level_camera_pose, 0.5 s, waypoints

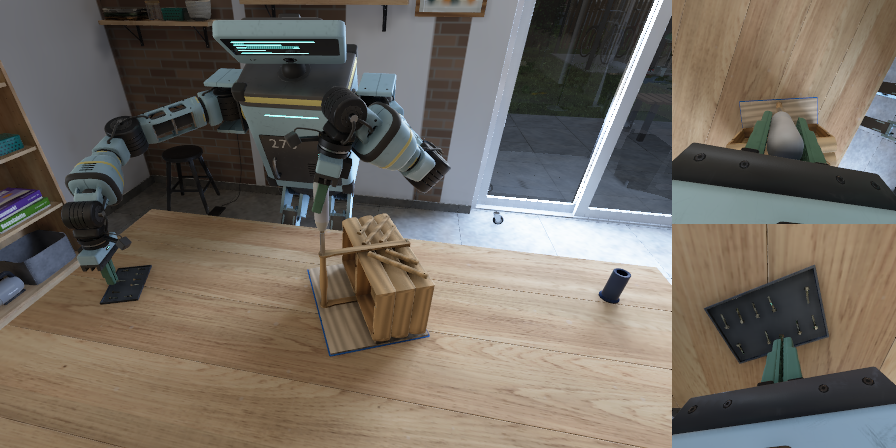R -626 675 766, -1 100 -1, 6 -1 -100, 2. L -40 391 692, -26 97 1, 4 0 100, 34. Base. Camera 1468, 0 54 84, 100 0 0
R343669441499600499506499400002 L490598423474597501504500600034 B500500500

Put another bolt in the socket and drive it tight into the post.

R343669441499600499506499400005 L490599423474597502505499600024
